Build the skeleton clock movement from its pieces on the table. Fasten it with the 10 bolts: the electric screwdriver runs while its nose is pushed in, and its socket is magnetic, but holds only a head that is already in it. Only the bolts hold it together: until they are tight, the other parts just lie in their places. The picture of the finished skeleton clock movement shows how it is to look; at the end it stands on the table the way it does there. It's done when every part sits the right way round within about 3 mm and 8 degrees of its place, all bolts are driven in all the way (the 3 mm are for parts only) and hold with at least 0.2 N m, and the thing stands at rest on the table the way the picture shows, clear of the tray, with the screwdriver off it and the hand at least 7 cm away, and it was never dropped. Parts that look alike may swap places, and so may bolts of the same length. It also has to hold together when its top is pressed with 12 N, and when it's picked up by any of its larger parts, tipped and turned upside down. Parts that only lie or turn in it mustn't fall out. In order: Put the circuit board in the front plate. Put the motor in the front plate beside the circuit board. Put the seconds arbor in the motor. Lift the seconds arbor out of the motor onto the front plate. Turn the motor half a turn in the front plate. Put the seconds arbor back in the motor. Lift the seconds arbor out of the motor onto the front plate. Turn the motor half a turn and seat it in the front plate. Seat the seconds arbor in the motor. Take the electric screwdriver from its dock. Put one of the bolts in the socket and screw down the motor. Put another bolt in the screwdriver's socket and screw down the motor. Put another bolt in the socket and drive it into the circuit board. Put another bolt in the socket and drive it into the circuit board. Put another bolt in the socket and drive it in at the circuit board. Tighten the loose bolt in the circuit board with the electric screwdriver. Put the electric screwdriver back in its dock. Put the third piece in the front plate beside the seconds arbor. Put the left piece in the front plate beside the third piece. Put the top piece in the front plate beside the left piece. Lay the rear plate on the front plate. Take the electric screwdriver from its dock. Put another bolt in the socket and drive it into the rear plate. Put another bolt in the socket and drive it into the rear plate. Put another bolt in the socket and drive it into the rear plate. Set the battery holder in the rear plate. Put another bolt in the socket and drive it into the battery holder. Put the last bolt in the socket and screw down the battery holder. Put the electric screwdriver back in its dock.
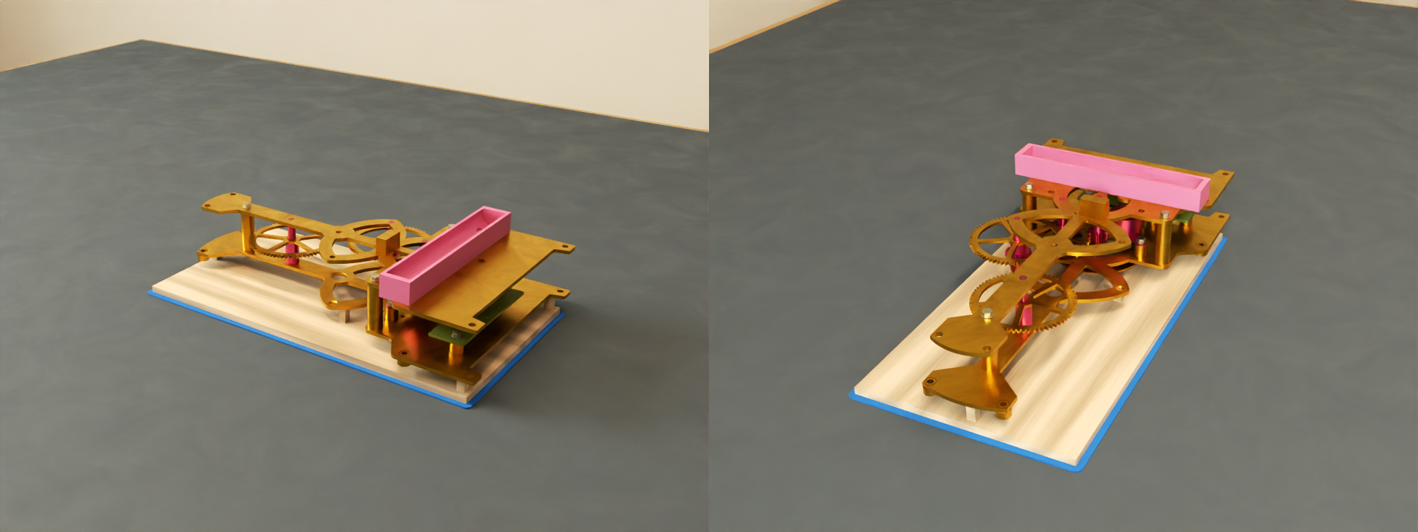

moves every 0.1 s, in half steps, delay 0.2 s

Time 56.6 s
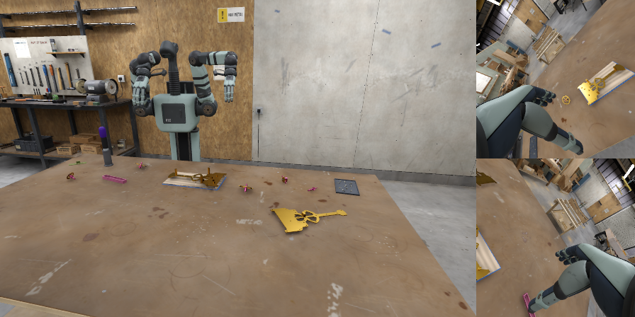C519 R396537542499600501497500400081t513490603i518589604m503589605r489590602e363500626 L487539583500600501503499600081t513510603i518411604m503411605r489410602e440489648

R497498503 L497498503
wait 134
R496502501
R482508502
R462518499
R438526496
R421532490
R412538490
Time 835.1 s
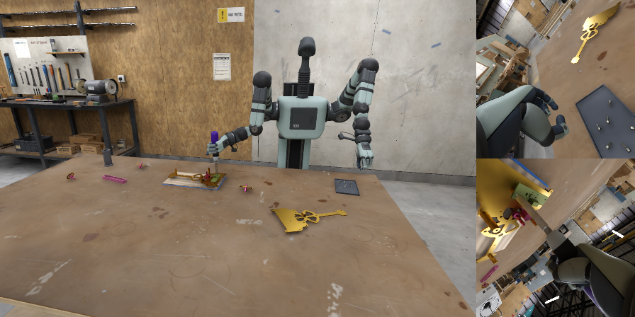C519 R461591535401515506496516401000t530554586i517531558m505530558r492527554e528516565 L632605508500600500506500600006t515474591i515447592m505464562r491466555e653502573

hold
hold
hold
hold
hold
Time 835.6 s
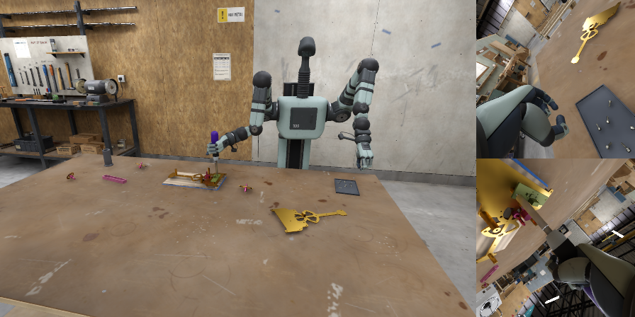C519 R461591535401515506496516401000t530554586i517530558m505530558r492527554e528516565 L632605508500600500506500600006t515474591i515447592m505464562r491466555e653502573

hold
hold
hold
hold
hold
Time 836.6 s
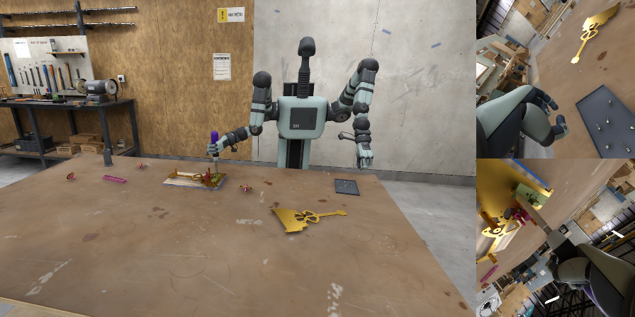C519 R461591535401515506496516401000t530554586i516531558m504530558r492527554e528516565 L632605508500600500506500600006t515474591i515447592m505464562r491466555e653502573

Rr499511490
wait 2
R503500503
R503494503
R503486503
R501480501
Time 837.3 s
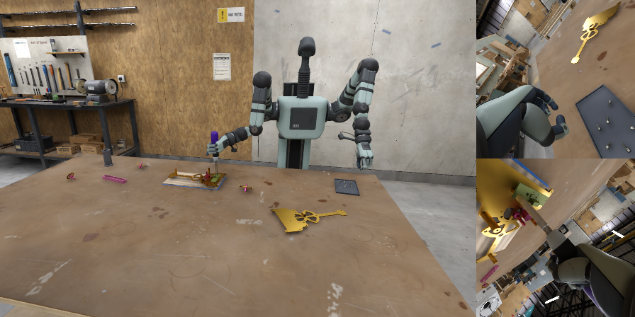C519 R461591536401515506496516401000t530554586i517531558m504530558r492527554e529515565 L632605508500600500506500600006t515474591i515447592m505464562r491466555e653502573

R503472503
R503470503
R500478503
R500490503
Rr498510489
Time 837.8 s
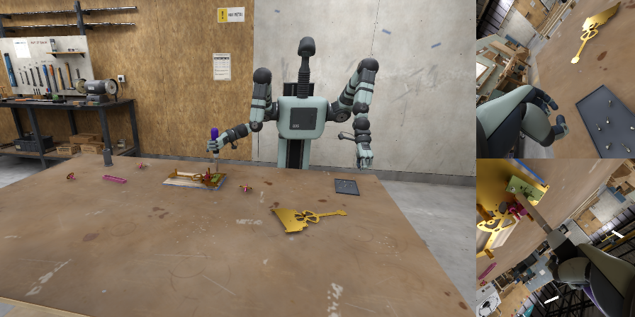C519 R461585535401514506496516401000t530554586i517531558m505530558r492527554e529510569 L632605508500600500506500600006t515474591i515447592m505464562r491466555e653502573

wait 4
Ri501507489
Rr499511489
Rm500508491
hold
Rr500510489
hold
hold
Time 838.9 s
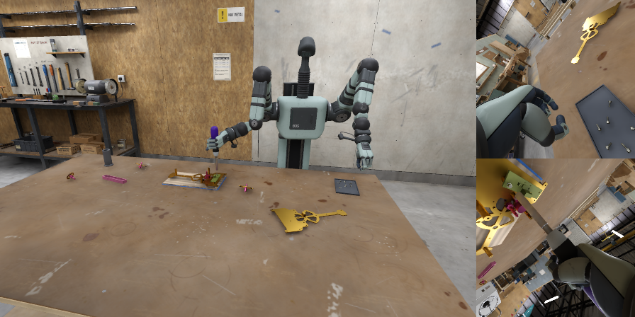C519 R461585536401515506496516401000t530554586i517531558m505530558r493527554e529510570 L632605508500600500506500600006t515474591i515447592m505464562r491466555e653502573

hold
hold
hold
hold
hold
hold
hold
Rr499510489
hold
hold
hold
Rm500507490
hold
hold
hold
Rr498510489
hold
hold
hold
hold
hold
Rr500510489
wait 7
Rm501508491
hold
hold
hold
hold
hold
Rm500508490r498510489
hold
hold
Rm499508491
hold
hold
Rr500510489
hold
hold
hold
hold
Rm501508490
hold
Ri502507489
hold
hold
hold
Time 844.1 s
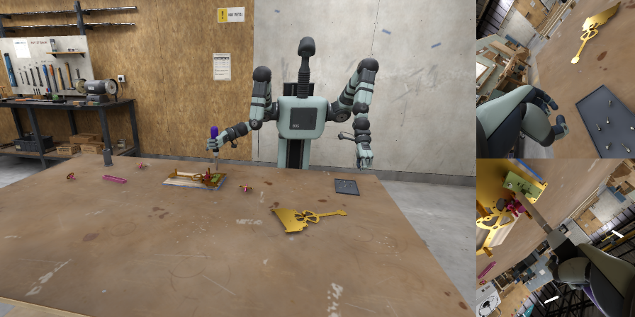C519 R461585536401515506496516401000t530554586i517531558m504530558r492527554e529510570 L632605508500600500506500600006t515474591i515447592m505464562r491466555e653502573

hold
Ri501507489
Rm499508490r498510489
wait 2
Ri501507489
R501496501 L500498503500502500500
R501480501 L499500501501510501500
R503458500 L497504503503524503500
R506430500 L496508504504540504500
R508414497499496496500i500507489r500511489 L493510507506552503500
R531430482495482485500m501508490 L492510506507558504500
